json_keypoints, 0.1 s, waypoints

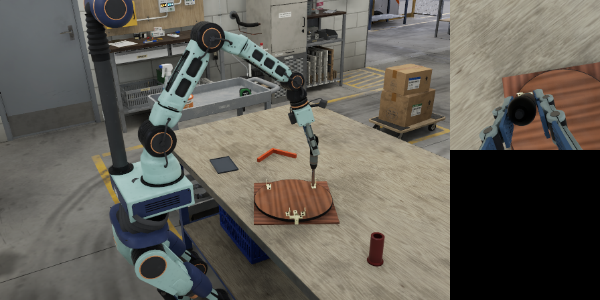R 605 -78 951, 28 -12 -95, -41 -91 0, 30. Base. Camera -314 -1274 1635, 38 83 -41, 90 -44 -6
{"arm": {"points": [572.3, -63.6, 1065.0, 615.7, -55.0, 950.6, 595.3, -100.8, 950.5]}, "base": [0.0, 0.0, 0.000]}

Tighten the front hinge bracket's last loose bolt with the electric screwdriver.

{"arm": {"points": [571.5, -68.4, 1064.5, 611.4, -60.4, 950.2, 601.4, -94.2, 949.9]}}
